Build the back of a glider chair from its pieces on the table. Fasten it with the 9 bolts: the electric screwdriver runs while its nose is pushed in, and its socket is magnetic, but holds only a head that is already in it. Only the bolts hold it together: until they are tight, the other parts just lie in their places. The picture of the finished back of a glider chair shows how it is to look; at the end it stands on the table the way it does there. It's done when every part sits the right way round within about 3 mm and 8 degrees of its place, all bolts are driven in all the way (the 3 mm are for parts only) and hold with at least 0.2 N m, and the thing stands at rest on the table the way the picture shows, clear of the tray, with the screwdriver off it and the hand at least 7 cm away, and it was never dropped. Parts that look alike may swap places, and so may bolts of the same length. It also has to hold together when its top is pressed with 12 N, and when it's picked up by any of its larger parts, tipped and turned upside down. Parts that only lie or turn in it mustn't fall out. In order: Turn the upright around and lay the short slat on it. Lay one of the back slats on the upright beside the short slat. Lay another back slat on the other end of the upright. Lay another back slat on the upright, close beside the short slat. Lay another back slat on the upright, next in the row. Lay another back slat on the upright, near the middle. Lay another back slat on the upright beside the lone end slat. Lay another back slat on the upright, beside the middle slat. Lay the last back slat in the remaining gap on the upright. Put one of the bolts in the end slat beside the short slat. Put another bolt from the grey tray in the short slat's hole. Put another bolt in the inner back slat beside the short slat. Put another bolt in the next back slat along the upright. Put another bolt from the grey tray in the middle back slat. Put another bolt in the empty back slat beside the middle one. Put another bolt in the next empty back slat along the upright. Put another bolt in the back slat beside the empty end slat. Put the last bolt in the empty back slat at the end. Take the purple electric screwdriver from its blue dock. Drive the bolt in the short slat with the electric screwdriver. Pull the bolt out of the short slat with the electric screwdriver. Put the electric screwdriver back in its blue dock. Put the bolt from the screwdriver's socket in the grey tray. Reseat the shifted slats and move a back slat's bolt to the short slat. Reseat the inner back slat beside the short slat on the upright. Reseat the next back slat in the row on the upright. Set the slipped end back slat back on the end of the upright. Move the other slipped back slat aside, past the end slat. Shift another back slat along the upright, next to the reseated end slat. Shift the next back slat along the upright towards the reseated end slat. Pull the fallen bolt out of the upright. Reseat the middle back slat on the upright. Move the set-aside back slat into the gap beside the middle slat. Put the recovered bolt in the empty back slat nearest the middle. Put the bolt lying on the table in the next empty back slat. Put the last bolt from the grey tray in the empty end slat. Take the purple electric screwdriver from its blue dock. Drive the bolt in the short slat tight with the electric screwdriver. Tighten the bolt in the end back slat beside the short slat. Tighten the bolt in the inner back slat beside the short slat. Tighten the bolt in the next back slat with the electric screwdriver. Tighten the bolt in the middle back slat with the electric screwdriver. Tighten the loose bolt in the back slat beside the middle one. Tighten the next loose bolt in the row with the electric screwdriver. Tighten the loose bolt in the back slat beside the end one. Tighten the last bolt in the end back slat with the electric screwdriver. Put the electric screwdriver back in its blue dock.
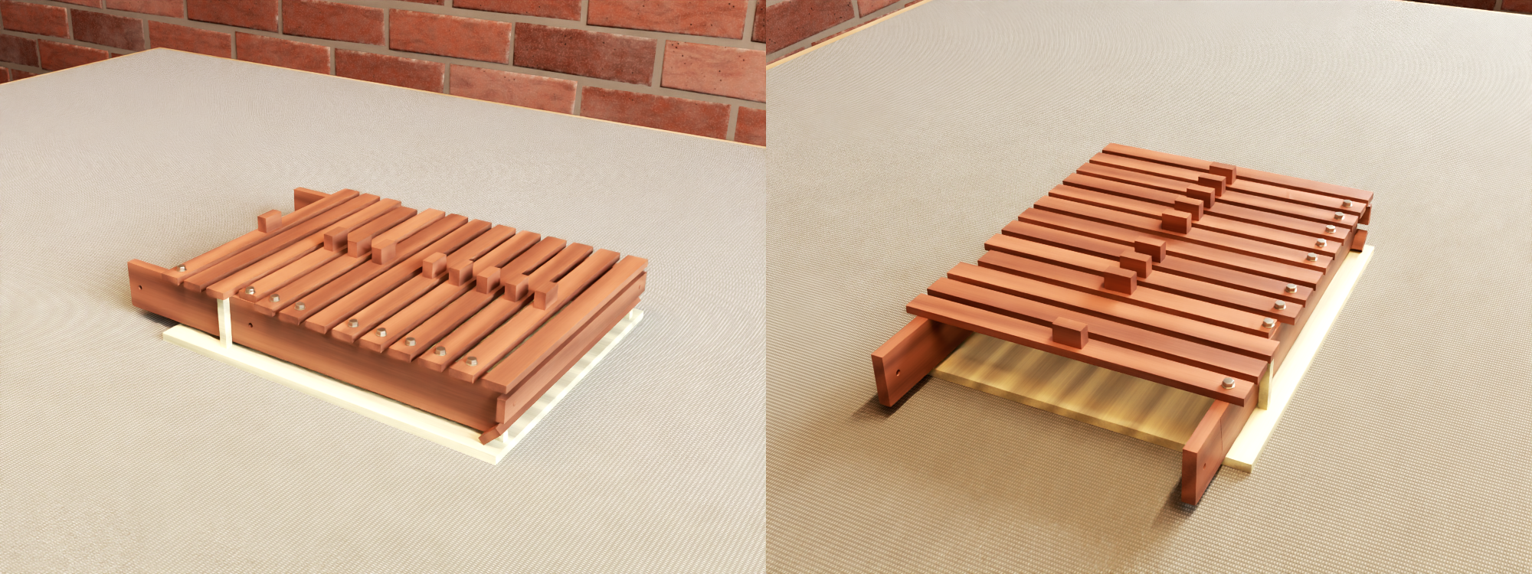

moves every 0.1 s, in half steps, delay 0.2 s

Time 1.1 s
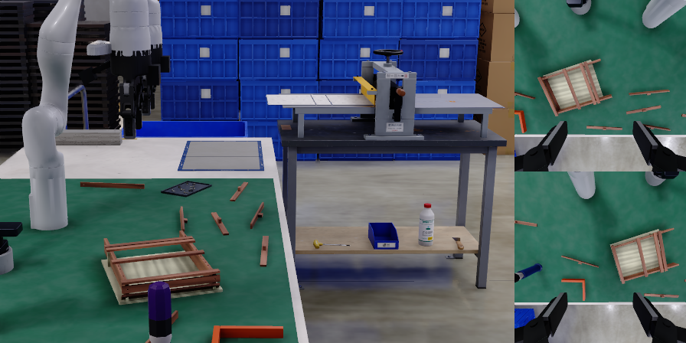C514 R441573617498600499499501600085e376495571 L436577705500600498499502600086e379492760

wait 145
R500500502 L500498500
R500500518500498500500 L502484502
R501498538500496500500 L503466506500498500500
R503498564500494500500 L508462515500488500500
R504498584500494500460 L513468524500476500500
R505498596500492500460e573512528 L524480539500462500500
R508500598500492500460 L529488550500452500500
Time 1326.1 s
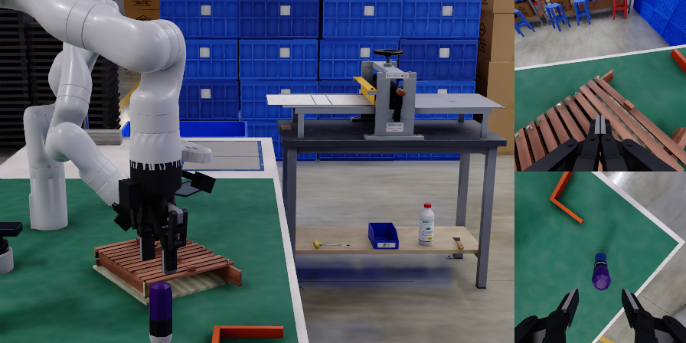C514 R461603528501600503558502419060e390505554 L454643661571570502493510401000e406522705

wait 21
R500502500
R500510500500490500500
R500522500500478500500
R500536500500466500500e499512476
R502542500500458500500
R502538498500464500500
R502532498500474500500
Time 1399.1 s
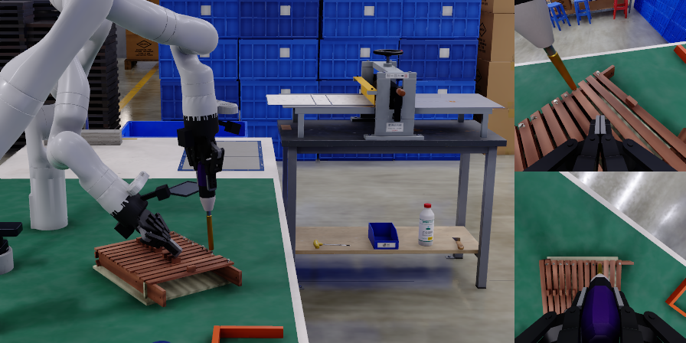C514 R471611671508599507558501419034e420509608 L454647661572570502494510401000e404524701

hold
hold
hold
hold
R498500502
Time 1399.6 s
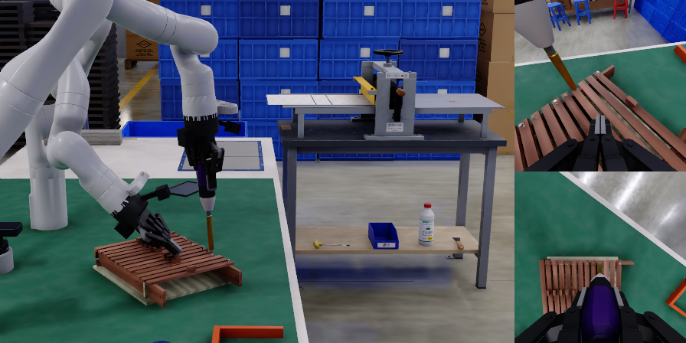C514 R471611671508599507558501419034e420509608 L454647661572570502494510401000e404524701

R498502502
R500502502
R502502500
hold
R500502498
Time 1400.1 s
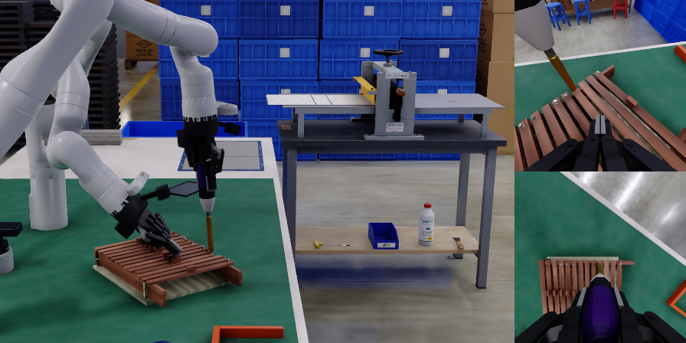C514 R471612672508599506558501419034e420509609 L454647661572570502494510401000e404524701

hold
hold
hold
hold
hold
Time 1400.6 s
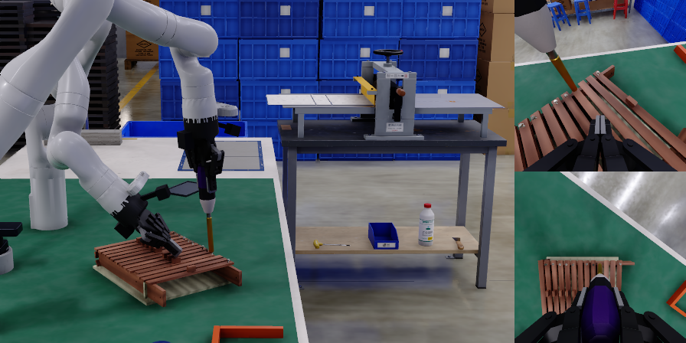C514 R471612671508599507558501419034e420509609 L454647661572570502494510401000e404524701

hold
hold
hold
hold
hold
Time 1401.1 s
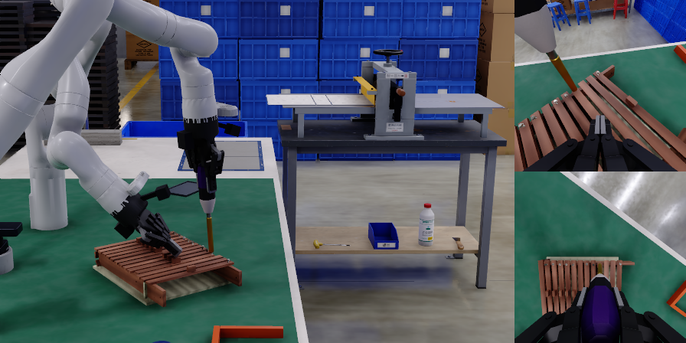C514 R471613671508599507558501419034e420509609 L454647661572570502494510401000e404524701

hold
hold
hold
hold
hold
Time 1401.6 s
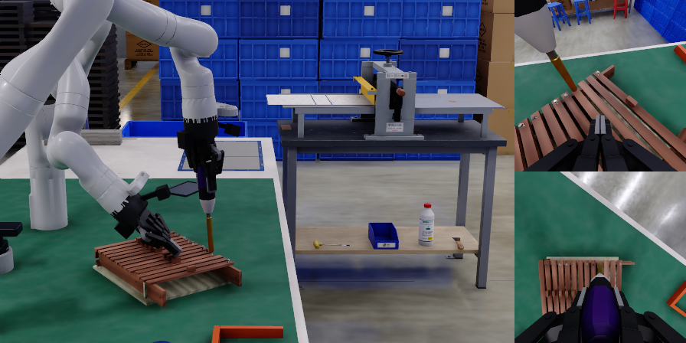C514 R471612671508599507558501419034e420509609 L454647661572570502494510401000e404524701

hold
hold
hold
hold
hold
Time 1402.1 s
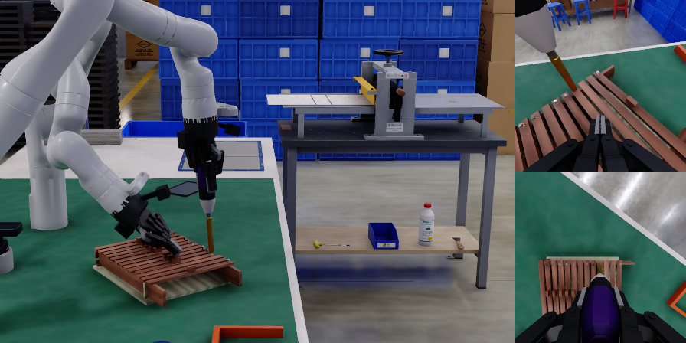C514 R471612671508599507558501419034e420509609 L454647661572570502494510401000e404524701

hold
hold
hold
hold
hold
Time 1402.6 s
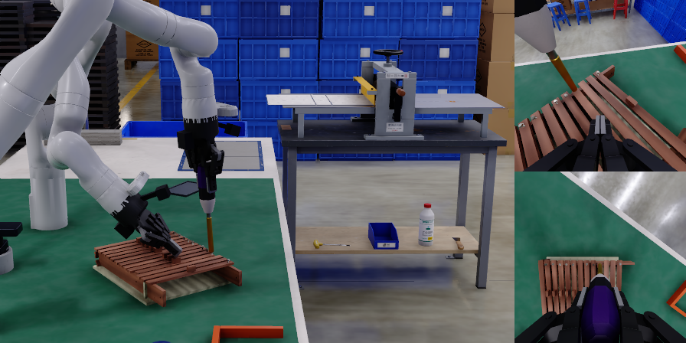C514 R471612671508599507558501419034e420509609 L454647661572570502494510401000e404524701

hold
hold
hold
hold
hold
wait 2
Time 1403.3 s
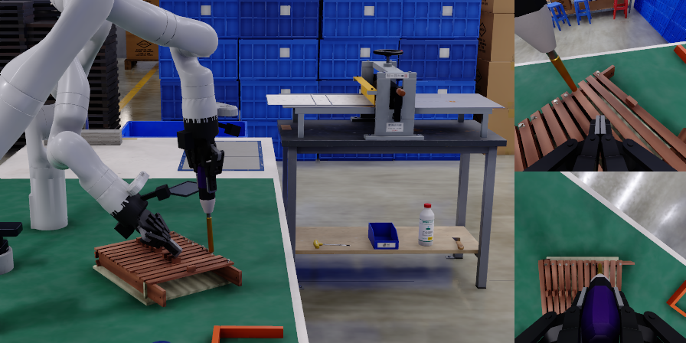C514 R471612671508599507558501419034e420509609 L454647661572570502494510401000e404524701

hold
hold
hold
hold
hold
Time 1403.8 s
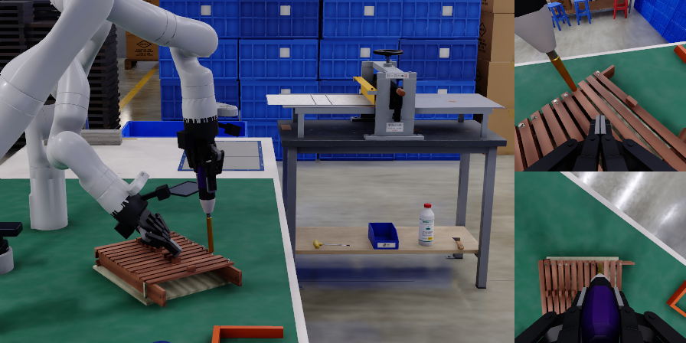C514 R471612671508599507558501419034e420509609 L454647661572570502494510401000e404524701

hold
hold
hold
hold
hold
hold
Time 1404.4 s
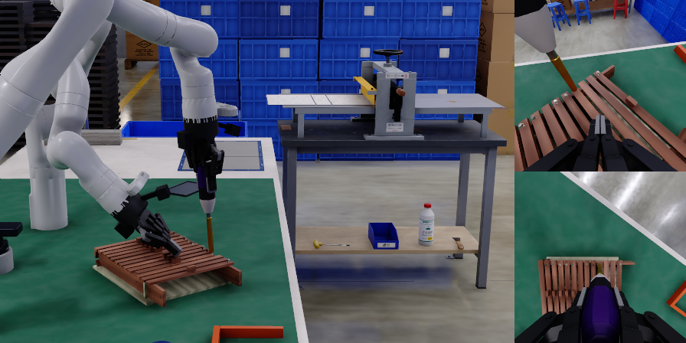C514 R471612671508599507558501419034e420509609 L454647661572570502494510401000e404524701

hold
hold
hold
hold
hold
hold
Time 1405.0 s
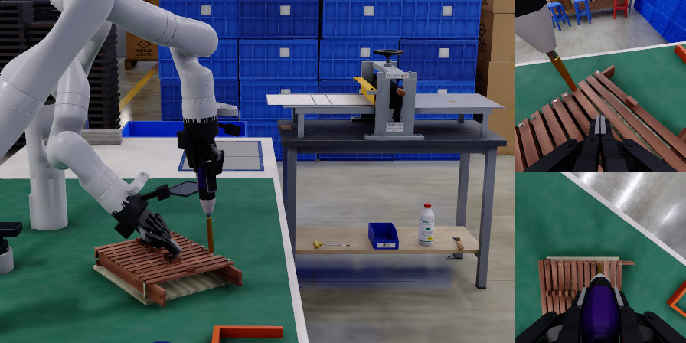C514 R471612671508599507558501419034e420509609 L454647661572570502494510401000e404524701

hold
hold
hold
hold
hold
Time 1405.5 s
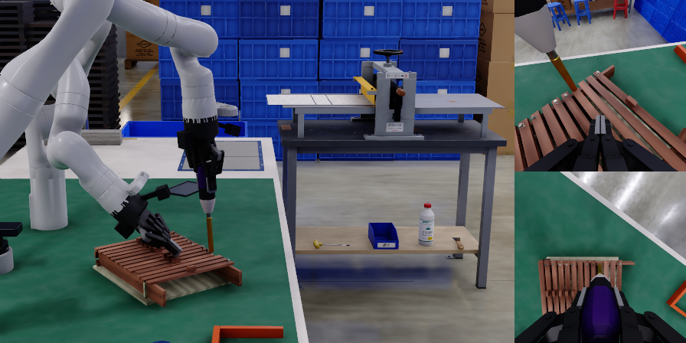C514 R471612671508599507558501419034e420509609 L454647661572570502494510401000e404524701

hold
hold
hold
hold
hold
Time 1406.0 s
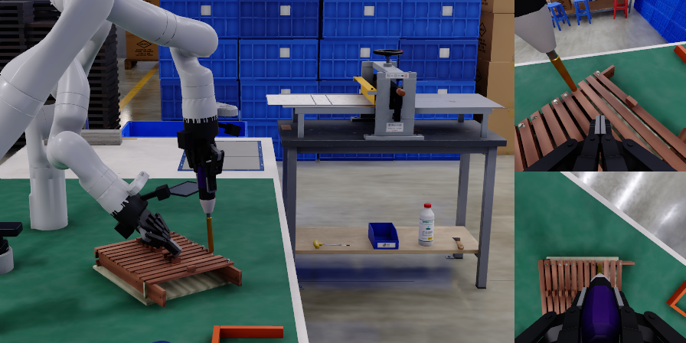C514 R471612671508599507558501419034e420509609 L454647661572570502494510401000e404524701

hold
hold
hold
hold
hold
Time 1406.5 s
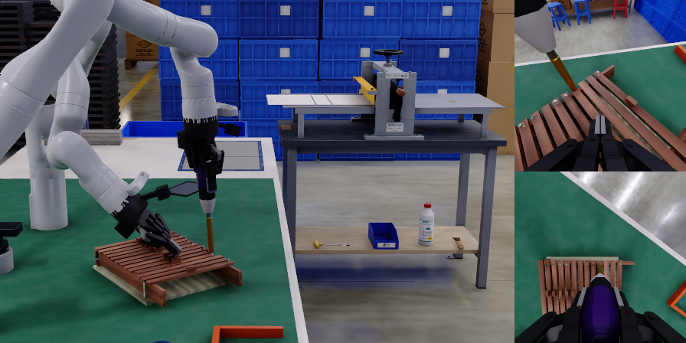C514 R471612671508599507558501419034e420509609 L454647661572570502494510401000e404524701

hold
hold
hold
hold
hold
hold
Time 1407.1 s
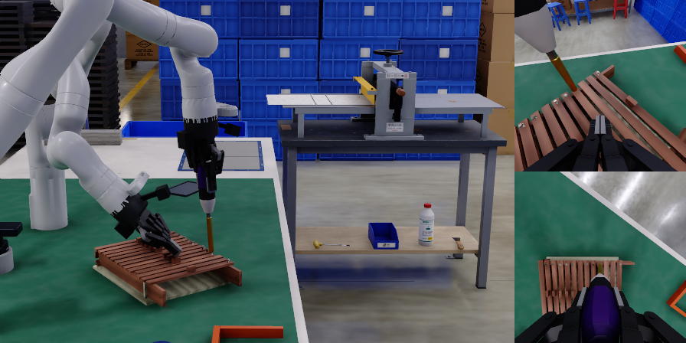C514 R471612671508599507558501419034e420509609 L454647661572570502494510401000e404524701

hold
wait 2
R502498500
hold
R504498501
R505498503
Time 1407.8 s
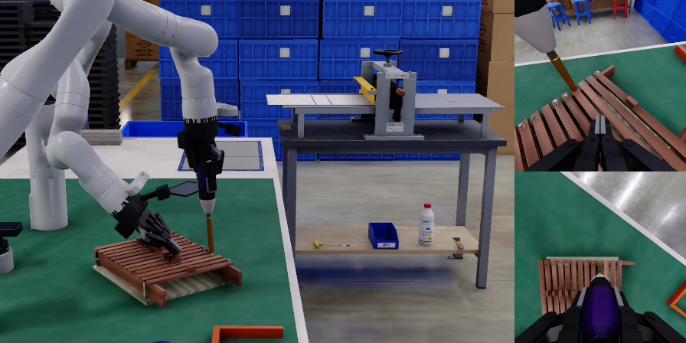C514 R471612671508599507558501419034e420509609 L454647661572570502494510401000e404524701

R502500502
hold
R498500500
R500500500
hold
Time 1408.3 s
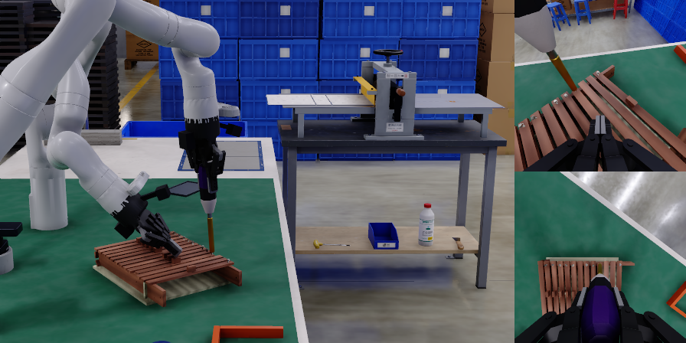C514 R472613672508600506558501419034e421509609 L454647661572570502494510401000e404524701

R498500500
hold
hold
hold
hold
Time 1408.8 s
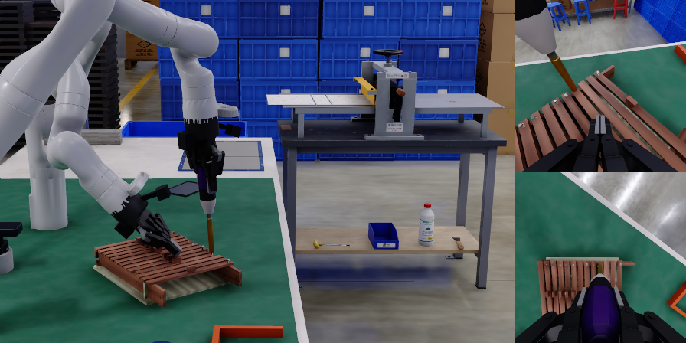C514 R471613672508599506558500419034e421509609 L454647661572570502494510401000e404524701

hold
hold
hold
hold
hold
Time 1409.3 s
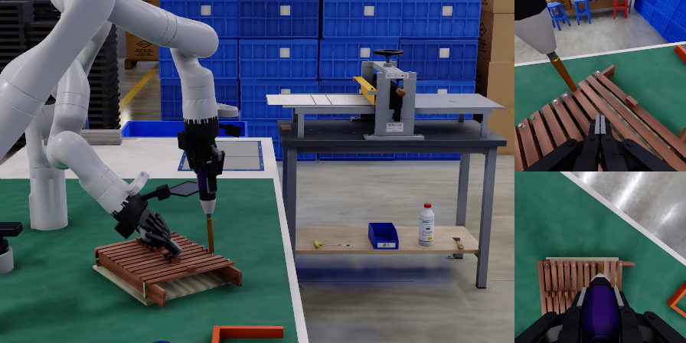C514 R471613672508599506558500419034e421509609 L454647661572570502494510401000e404524701

hold
hold
hold
hold
hold
hold
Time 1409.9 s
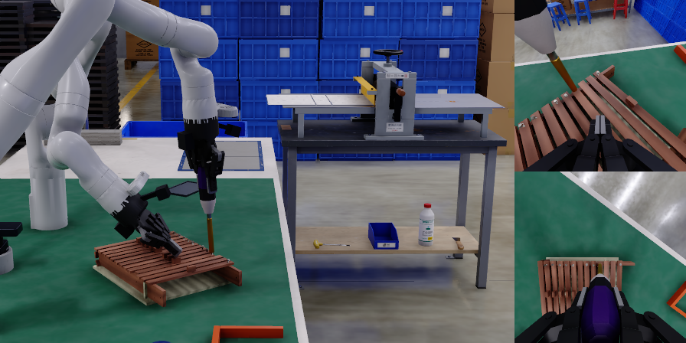C514 R471613672508599506558500419034e421509609 L454647661572570502494510401000e404524701

hold
hold
hold
hold
hold
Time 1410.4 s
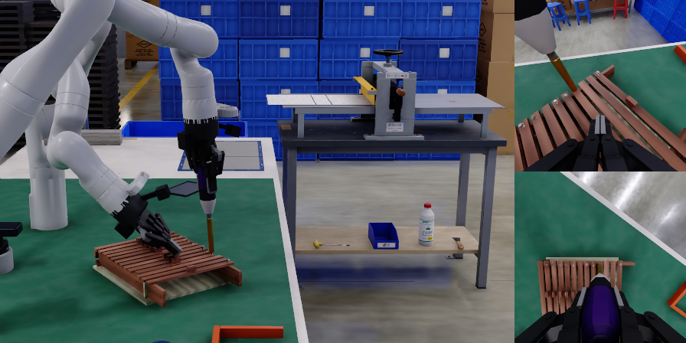C514 R471613672508599506558500419034e421509609 L454647661572570502494510401000e404524701

hold
hold
hold
hold
hold
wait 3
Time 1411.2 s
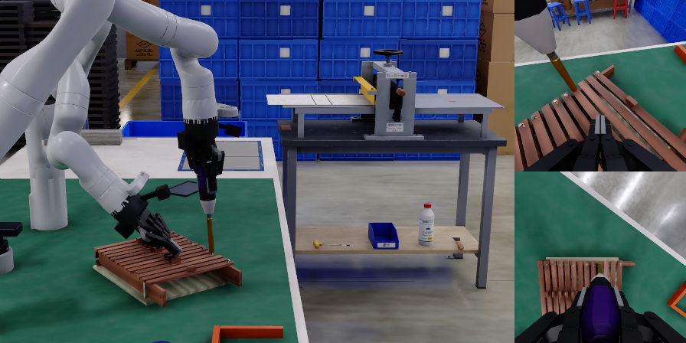C514 R471613672508599506558500419034e421509609 L454647661572570502494510401000e404524701

hold
hold
hold
hold
hold
hold
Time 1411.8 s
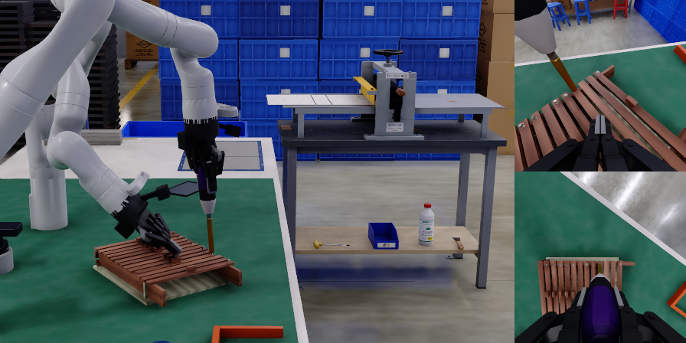C514 R471613672508599506558500419034e421509609 L454647661572570502494510401000e404524701

hold
hold
hold
hold
hold
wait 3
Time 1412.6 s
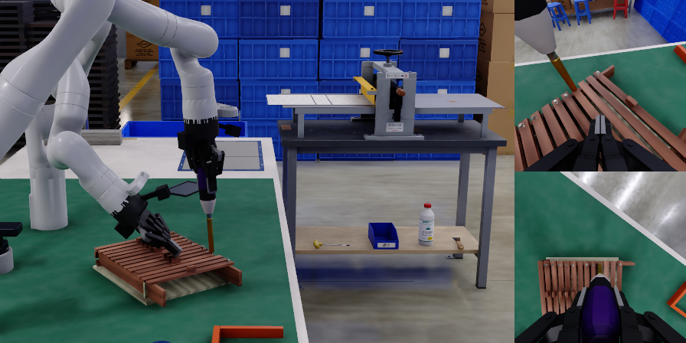C514 R471613672508599506558500419034e421509609 L454647661572570502494510401000e404524701

hold
hold
hold
hold
hold
hold
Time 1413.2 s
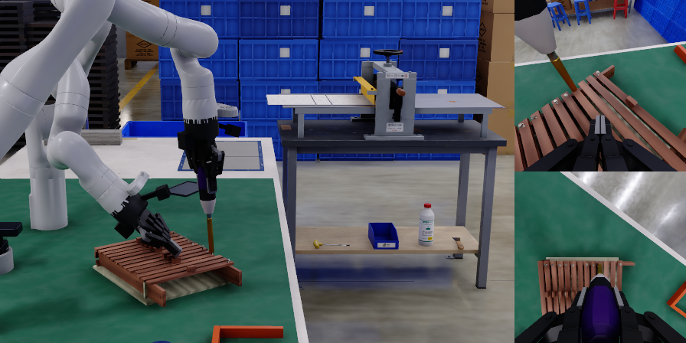C514 R471613672508599506558500419034e421509609 L454647661572570502494510401000e404524701

hold
hold
hold
hold
hold
hold
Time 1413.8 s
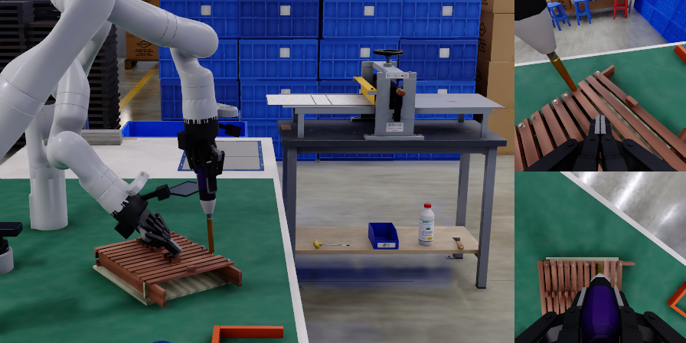C514 R471613672508599506558500419034e421509609 L454647661572570502494510401000e404524701

hold
hold
hold
hold
hold
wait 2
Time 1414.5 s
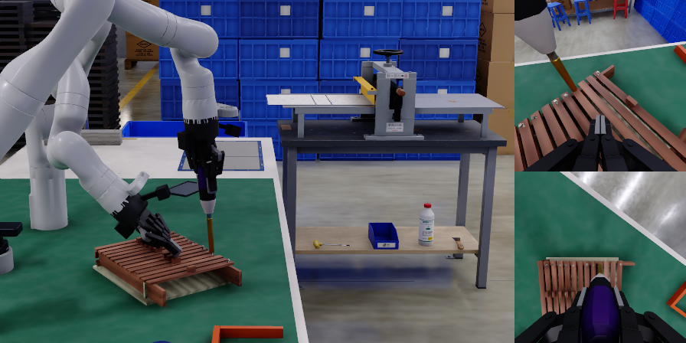C514 R471613672508599506558500419034e421509609 L454647661572570502494510401000e404524701

hold
hold
hold
hold
hold
hold
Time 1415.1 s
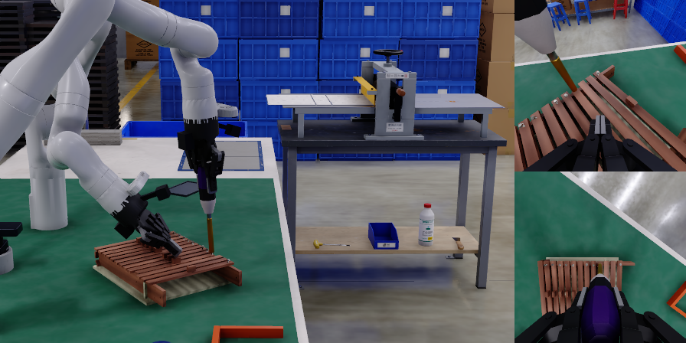C514 R471613672508599506558500419034e421509609 L454647661572570502494510401000e404524701

hold
hold
hold
hold
R502500502
R504500501500500502500
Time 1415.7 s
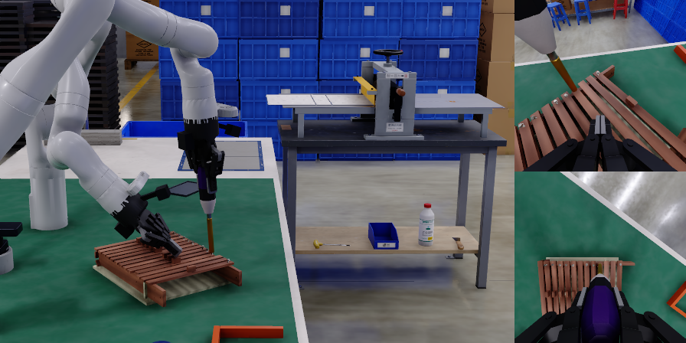C514 R471613672508599506558500419034e421509609 L454647661572570502494510401000e404524701

R508500503499500504500
R509500505499500504500
R507500505497500505500
R507500505496500503500
R505502505496500503500
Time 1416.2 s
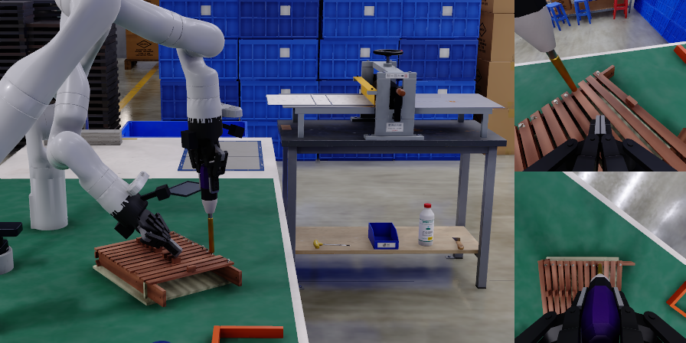C514 R473613672505600505558501419034e423511610 L454647661572570502494510401000e404524701

R505502503498500502500
R504502501498500502500
R504502501
hold
R502504500
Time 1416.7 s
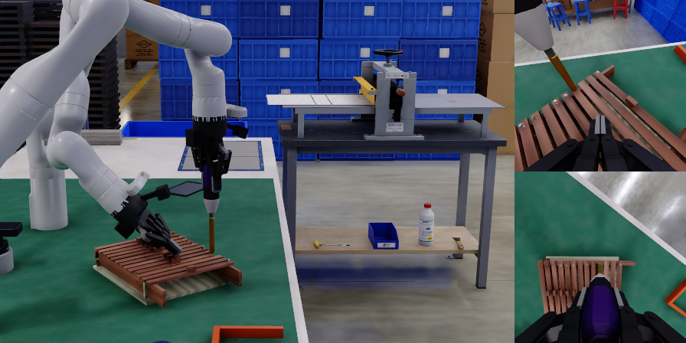C514 R474613673502600502558501419034e426514613 L454647661572570502494510401000e404524701

hold
hold
hold
hold
hold
hold
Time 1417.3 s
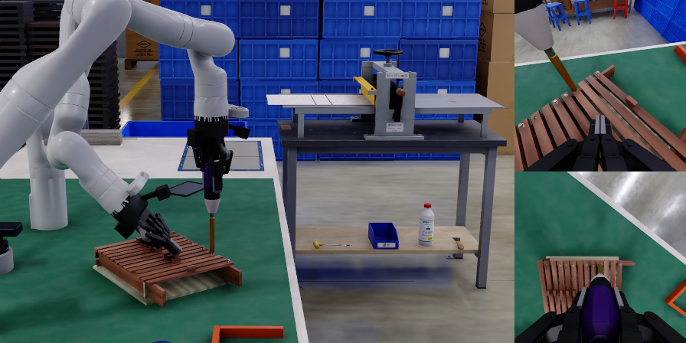C514 R474613673501600502558501419034e427515614 L454647661572570502494510401000e404524701

hold
hold
hold
hold
hold
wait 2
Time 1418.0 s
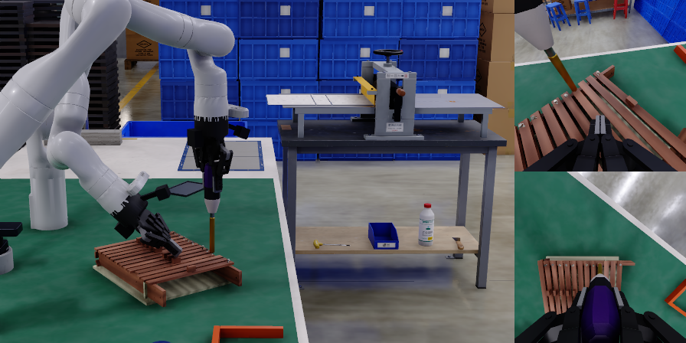C514 R474613673501600502558501419034e427515614 L454647661572570502494510401000e404524701

hold
hold
hold
hold
hold
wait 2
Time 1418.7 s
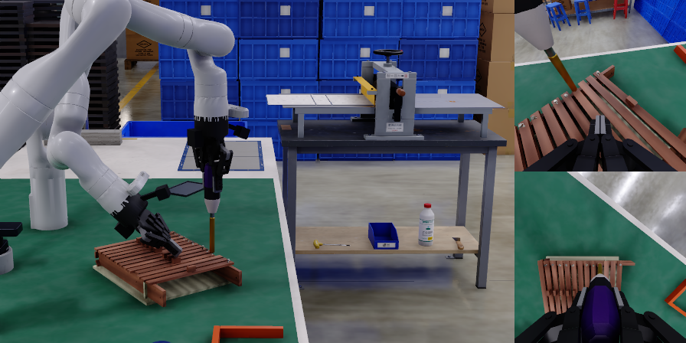C514 R474613673501600502558501419034e427515614 L454647661572570502494510401000e404524701

hold
hold
hold
hold
hold
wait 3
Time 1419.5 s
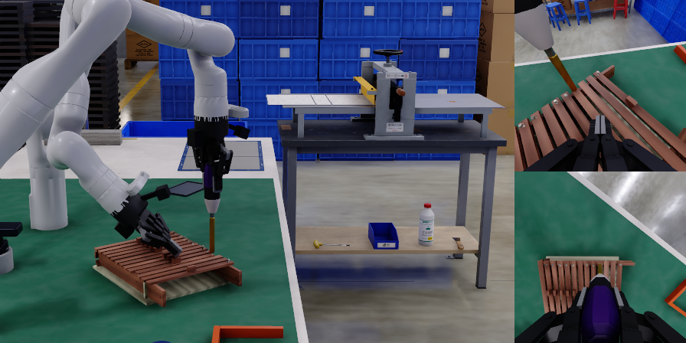C514 R474613673501600502558501419034e427515614 L454647661572570502494510401000e404524701

hold
hold
hold
hold
hold
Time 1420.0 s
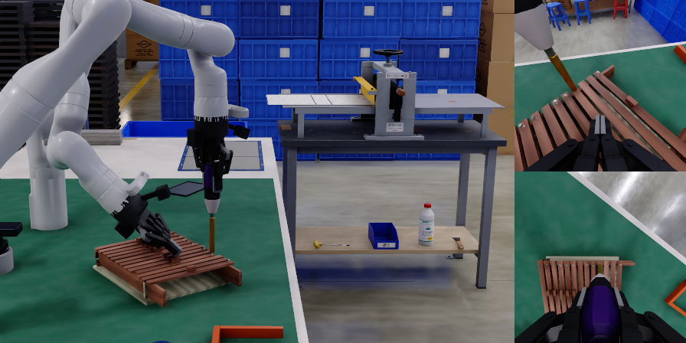C514 R474613673501600502558501419034e427515614 L454647661572570502494510401000e404524701

hold
hold
hold
hold
hold
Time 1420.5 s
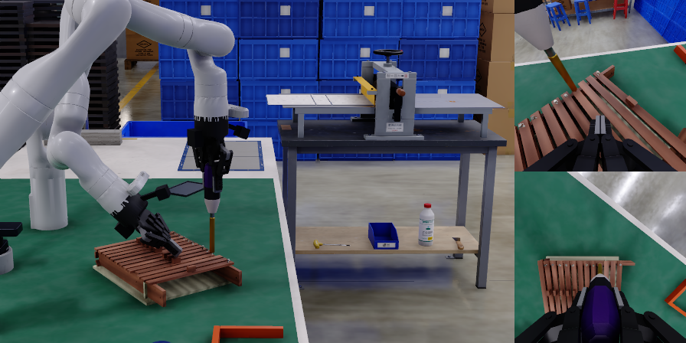C514 R474613673501600502558501419034e427515614 L454647661572570502494510401000e404524701

hold
hold
hold
hold
hold
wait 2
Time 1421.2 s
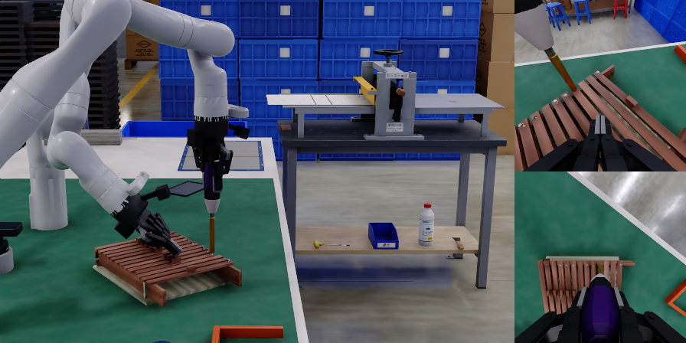C514 R474613673501600502558501419034e427515614 L454647661572570502494510401000e404524701

hold
hold
hold
hold
hold
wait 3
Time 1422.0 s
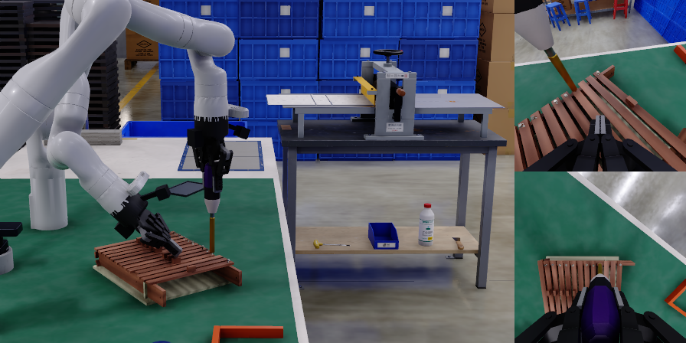C514 R474613673501600502558501419034e427515614 L454647661572570502494510401000e404524701

hold
hold
hold
hold
hold
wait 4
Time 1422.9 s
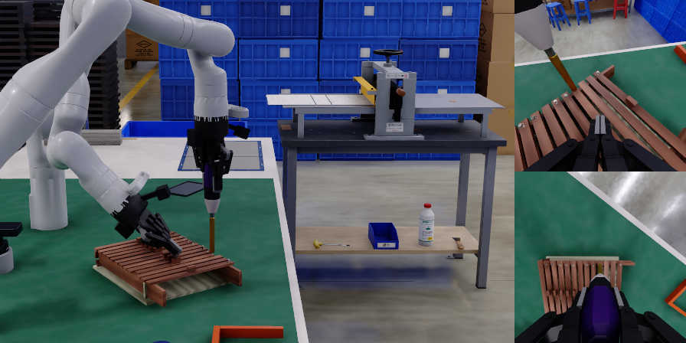C514 R474613673501600502558501419034e427515614 L454647661572570502494510401000e404524701

hold
hold
hold
hold
hold
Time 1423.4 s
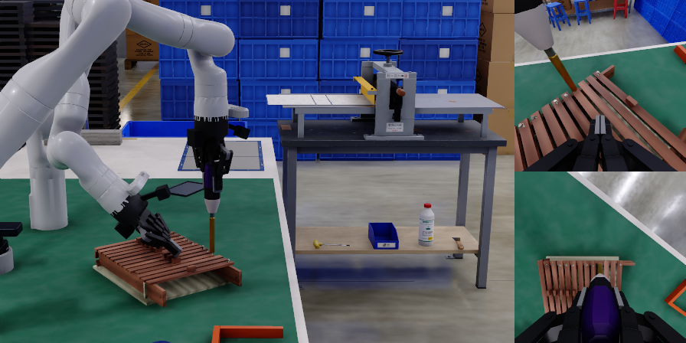C514 R474613673501600502558501419034e427515614 L454647661572570502494510401000e404524701

hold
hold
hold
hold
hold
hold
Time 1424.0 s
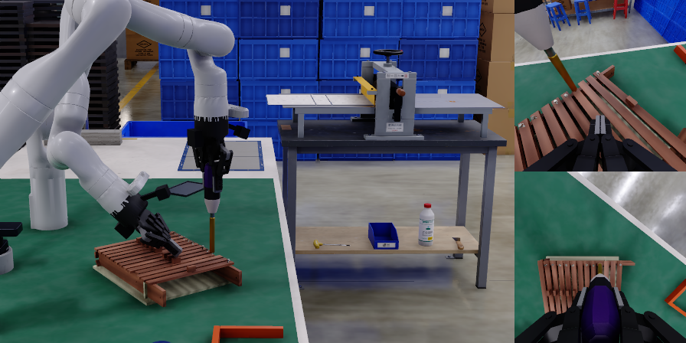C514 R474613673501600502558501419034e427515614 L454647661572570502494510401000e404524701

hold
R500504500
hold
R500506500
hold
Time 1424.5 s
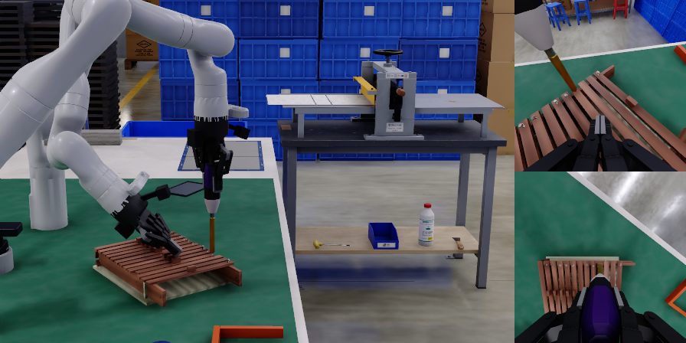C514 R474613673501600502558501419034e427515614 L454647661572570502494510401000e404524701

R500508500
hold
R500508500
R500508500
hold
hold
